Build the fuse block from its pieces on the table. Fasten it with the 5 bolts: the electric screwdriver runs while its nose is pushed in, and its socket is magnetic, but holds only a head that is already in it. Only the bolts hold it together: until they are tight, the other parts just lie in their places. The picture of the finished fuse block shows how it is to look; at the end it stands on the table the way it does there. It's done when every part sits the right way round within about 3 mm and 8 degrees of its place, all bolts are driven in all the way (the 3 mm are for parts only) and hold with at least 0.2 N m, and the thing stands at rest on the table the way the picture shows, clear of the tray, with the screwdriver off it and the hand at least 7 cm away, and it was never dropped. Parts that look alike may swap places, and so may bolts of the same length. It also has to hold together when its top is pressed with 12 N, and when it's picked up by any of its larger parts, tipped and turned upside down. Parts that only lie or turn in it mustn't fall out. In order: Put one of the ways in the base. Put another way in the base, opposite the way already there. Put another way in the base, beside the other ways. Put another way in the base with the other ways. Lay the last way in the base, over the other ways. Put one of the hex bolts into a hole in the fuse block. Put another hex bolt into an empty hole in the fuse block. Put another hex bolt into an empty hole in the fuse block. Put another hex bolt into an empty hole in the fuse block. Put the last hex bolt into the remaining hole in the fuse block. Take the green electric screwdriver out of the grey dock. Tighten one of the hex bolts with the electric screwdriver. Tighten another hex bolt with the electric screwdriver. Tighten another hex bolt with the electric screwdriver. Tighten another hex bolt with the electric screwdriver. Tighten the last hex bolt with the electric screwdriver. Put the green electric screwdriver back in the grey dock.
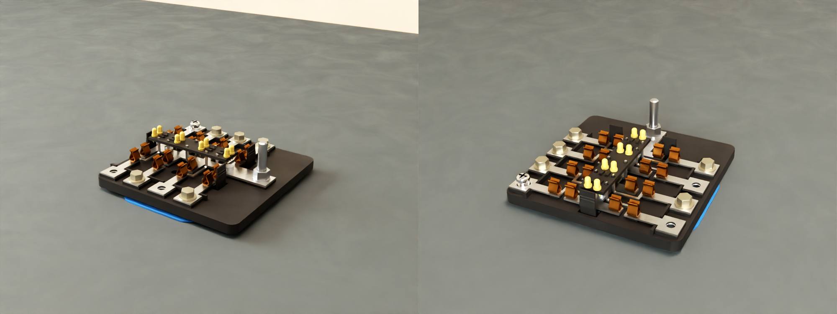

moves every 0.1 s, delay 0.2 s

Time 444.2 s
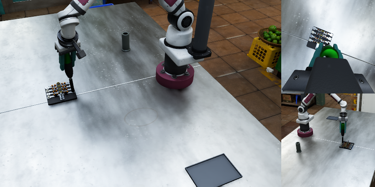C539 R428651475477593530580500560031

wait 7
R500500500500499500500
R500497501500497500500
R500496501
R500496501
R500492500
R500490500
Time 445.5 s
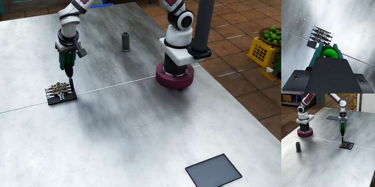C539 R428650475476593529578501562031

R500492499
hold
R500498500
hold
hold
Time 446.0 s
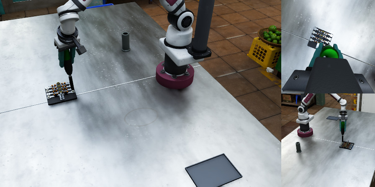C539 R428647475476593530578500562031

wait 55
R501498499501500501500
R503497498505501504500
R506496496509503507500
R508498495511505509500
R509501495513505510500
R507503495511504509500
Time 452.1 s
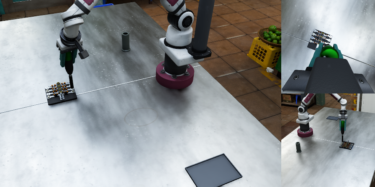C539 R430646474471587539580500560031

R505503496508503506500
R503502497504502503500
hold
hold
hold
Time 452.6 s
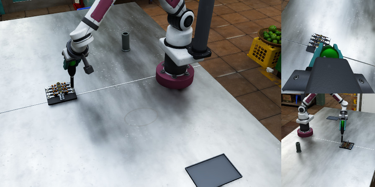C539 R433648472464577553583501555031

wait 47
R501500500501501501500
R503500499502502504500
R504501497502504506500
R505501496502504505500
R505501497502504504500
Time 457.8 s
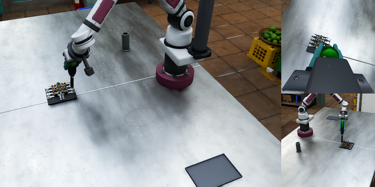C539 R433648471462575555584503554031

hold
hold
hold
hold
hold
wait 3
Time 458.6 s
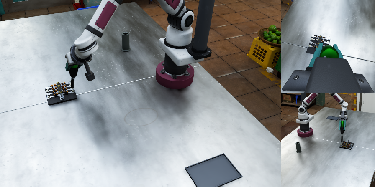C539 R435648470462572558587506550031

hold
R500500500500500501500
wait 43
R500500500500499499500
R500501501
R500501501
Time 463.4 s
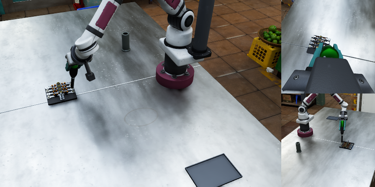C539 R435649470461571558586507550031

R500502500
R500502499
R499502500
R499502501
R500503501
